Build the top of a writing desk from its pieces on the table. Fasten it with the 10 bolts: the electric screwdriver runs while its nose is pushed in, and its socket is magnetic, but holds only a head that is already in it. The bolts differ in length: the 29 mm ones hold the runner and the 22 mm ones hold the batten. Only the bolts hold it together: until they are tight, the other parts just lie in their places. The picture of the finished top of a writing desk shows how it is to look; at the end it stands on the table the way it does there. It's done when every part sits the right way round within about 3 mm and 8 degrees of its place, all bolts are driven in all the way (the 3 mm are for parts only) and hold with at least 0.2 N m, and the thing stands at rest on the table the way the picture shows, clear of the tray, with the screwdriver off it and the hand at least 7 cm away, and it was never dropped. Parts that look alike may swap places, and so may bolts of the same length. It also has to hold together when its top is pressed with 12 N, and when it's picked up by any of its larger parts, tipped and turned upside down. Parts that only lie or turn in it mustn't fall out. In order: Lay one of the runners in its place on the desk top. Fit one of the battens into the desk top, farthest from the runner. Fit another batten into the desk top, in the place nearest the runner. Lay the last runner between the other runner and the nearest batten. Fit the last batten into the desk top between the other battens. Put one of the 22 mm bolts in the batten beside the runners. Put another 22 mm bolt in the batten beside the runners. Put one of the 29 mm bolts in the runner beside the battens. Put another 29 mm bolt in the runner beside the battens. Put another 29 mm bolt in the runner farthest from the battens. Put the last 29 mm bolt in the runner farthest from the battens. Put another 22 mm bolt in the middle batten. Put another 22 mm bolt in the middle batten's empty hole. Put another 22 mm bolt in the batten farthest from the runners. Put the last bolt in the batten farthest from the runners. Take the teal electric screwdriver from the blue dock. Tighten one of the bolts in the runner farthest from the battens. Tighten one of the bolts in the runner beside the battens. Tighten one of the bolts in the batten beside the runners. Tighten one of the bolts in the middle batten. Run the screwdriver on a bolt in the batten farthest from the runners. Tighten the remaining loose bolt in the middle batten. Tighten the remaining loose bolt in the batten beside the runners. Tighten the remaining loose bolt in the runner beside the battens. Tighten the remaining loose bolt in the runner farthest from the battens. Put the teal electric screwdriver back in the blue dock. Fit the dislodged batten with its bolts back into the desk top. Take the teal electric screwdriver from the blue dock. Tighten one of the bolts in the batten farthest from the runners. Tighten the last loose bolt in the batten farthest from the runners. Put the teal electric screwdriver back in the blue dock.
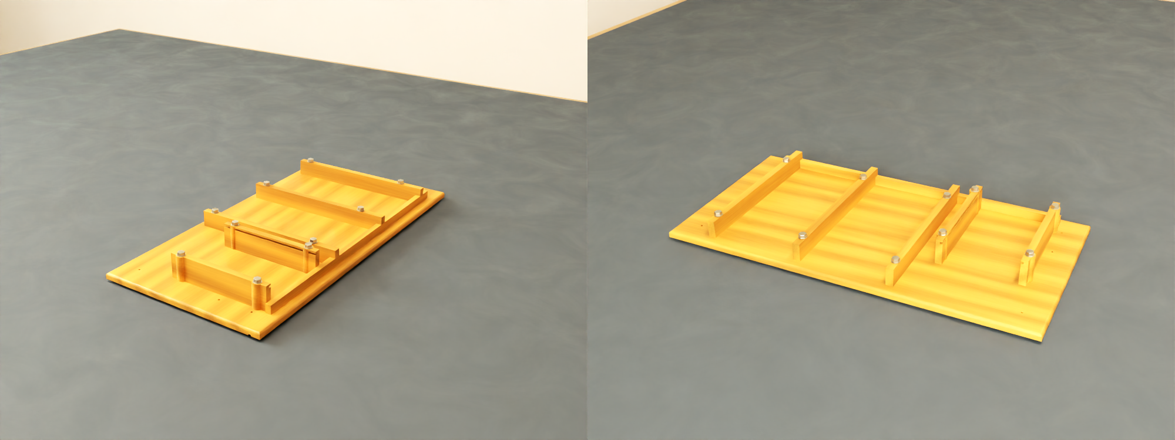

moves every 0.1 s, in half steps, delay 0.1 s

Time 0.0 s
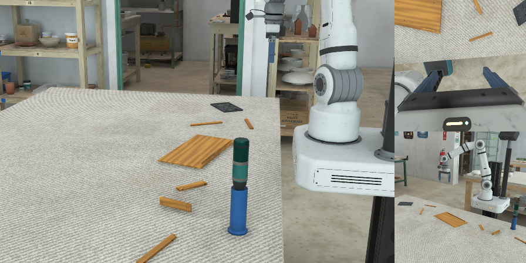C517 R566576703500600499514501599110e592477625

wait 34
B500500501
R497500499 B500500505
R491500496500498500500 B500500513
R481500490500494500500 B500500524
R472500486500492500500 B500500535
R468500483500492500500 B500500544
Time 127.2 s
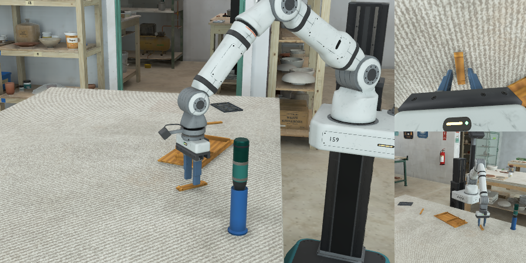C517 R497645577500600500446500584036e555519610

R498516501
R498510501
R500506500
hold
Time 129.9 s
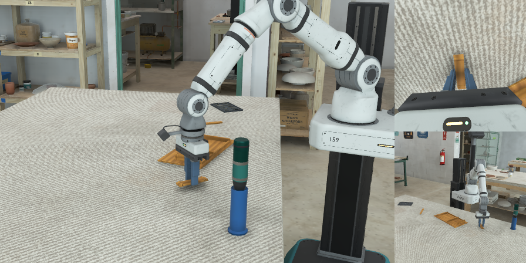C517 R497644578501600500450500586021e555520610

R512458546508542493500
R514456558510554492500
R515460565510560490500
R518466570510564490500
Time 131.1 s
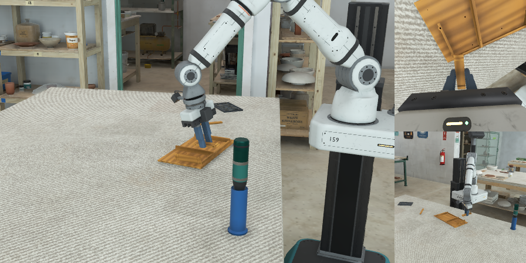C517 R506630618526596504567479571021e557507631

R521502566510564490500
R522506565513564490500
R521510564513564490500
R518514561510564490500
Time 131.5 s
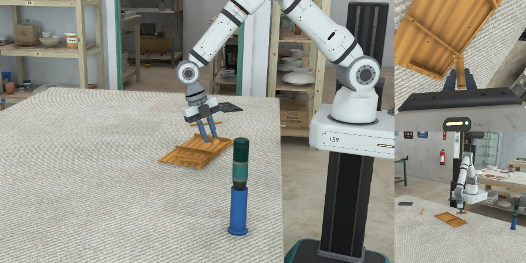C517 R511631633534594498590469530021e556506641

R516516562510562490500
R514516563511562491500
R514518558510556492500
R514522550508546493500
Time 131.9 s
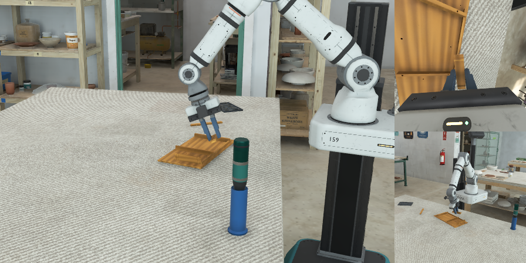C517 R515635648537592487590461479021e554508653

R510524535506534494500
R506522519505520497500
R503518510502510499500
R500514504
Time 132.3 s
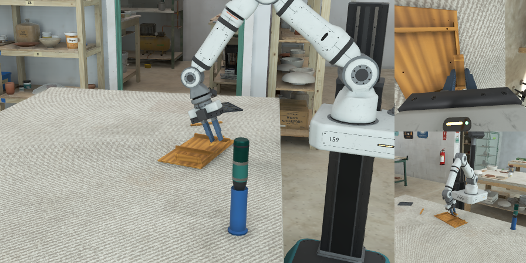C517 R516640653536592483584460463021e552510657

R501510502
R500504500
hold
hold
hold
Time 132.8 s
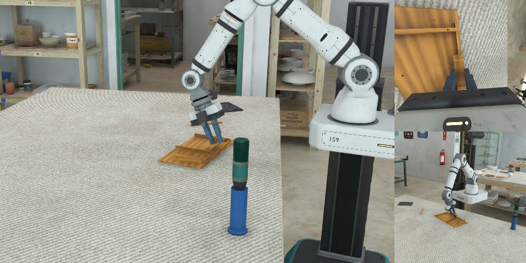C517 R516641654536592483584460463021e551511658

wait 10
R500502500
R502504499
R502508499
R503512498
R503512498
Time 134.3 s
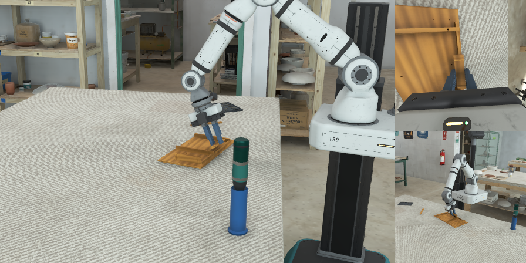C517 R516642654536592483584460463021e551512658

R503510498
R502508499
R502506499
R502502499500500500513
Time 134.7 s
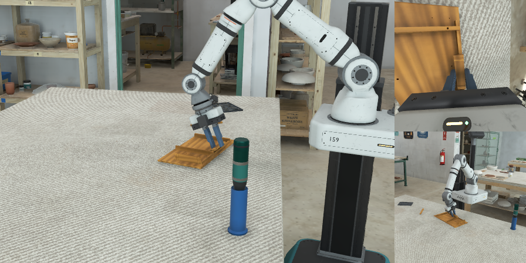C517 R517645653536592483584460463021e550513658

hold
hold
hold
hold
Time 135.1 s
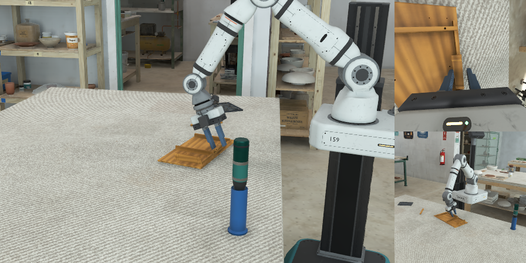C517 R518644653537591483583459463033e550513657

hold
hold
R495502503
hold
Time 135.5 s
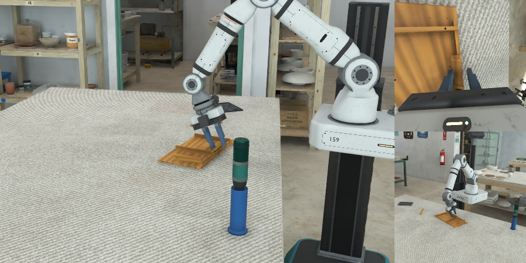C517 R518644653537591483583459463033e550513658

R497500502
hold
R497498504
R497500504503500505507
R497502502506500510500
R500504500509500520500
